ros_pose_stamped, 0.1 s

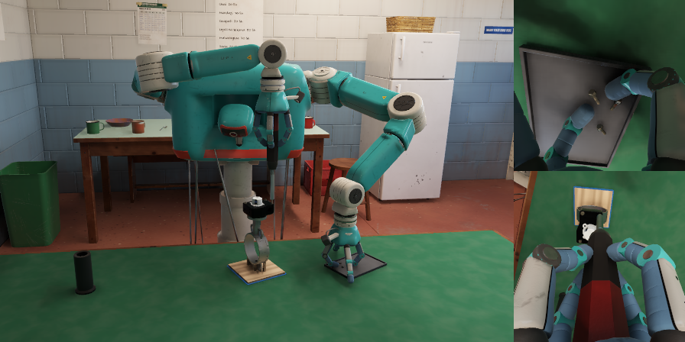R 407 69 351, 1 2 -100, 97 -25 0, 21, tips 0 -17 123, 18 0 122, 0 18 123, -16 0 123. L 409 269 2, 1 0 -100, -5 -100 -1, 19, tips 0 16 111, 96 0 108, 0 -16 111, -95 0 110. Base. Camera 1522 -62 587, -96 8 -27, 8 100 1
right_pose: {position: {x: 0.4073, y: 0.0691, z: 0.3511}, orientation: {x: -0.791, y: -0.612, z: -0.008, w: 0.005}}
right_gripper: {position: 0.0209}
right_thumb: {thumb_x: 0.0000, thumb_y: -0.0168, thumb_z: 0.1227}
right_index: {index_x: 0.0181, index_y: 0.0000, index_z: 0.1225}
right_middle: {middle_x: 0.0000, middle_y: 0.0175, middle_z: 0.1226}
right_ring: {ring_x: -0.0164, ring_y: 0.0000, ring_z: 0.1228}
left_pose: {position: {x: 0.4089, y: 0.2685, z: 0.0023}, orientation: {x: -1.000, y: 0.023, z: -0.003, w: 0.002}}
left_gripper: {position: 0.0190}
left_thumb: {thumb_x: 0.0000, thumb_y: 0.0162, thumb_z: 0.1113}
left_index: {index_x: 0.0961, index_y: 0.0000, index_z: 0.1082}
left_middle: {middle_x: 0.0000, middle_y: -0.0162, middle_z: 0.1114}
left_ring: {ring_x: -0.0948, ring_y: 0.0000, ring_z: 0.1098}
base: {forward: 0.0000, left: 0.0000, turn_left: 0.000}

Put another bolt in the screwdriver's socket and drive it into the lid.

right_pose: {position: {x: 0.4082, y: 0.0692, z: 0.3533}, orientation: {x: -0.791, y: -0.612, z: -0.007, w: 0.005}}
right_gripper: {position: 0.0062}
right_thumb: {thumb_x: -0.0010, thumb_y: 0.0042, thumb_z: 0.1097}
right_index: {index_x: -0.0119, index_y: -0.0040, index_z: 0.1025}
right_middle: {middle_x: -0.0030, middle_y: -0.0124, middle_z: 0.1026}
right_ring: {ring_x: 0.0146, ring_y: -0.0040, ring_z: 0.1018}
left_pose: {position: {x: 0.4082, y: 0.2687, z: -0.0017}, orientation: {x: -1.000, y: 0.023, z: -0.002, w: 0.003}}
left_gripper: {position: 0.0281}
left_thumb: {thumb_x: 0.0000, thumb_y: 0.0212, thumb_z: 0.1157}
left_index: {index_x: 0.0965, index_y: 0.0000, index_z: 0.1079}
left_middle: {middle_x: 0.0000, middle_y: -0.0202, middle_z: 0.1148}
left_ring: {ring_x: -0.0971, ring_y: 0.0000, ring_z: 0.1075}
base: {forward: 0.0001, left: 0.0000, turn_left: 0.000}
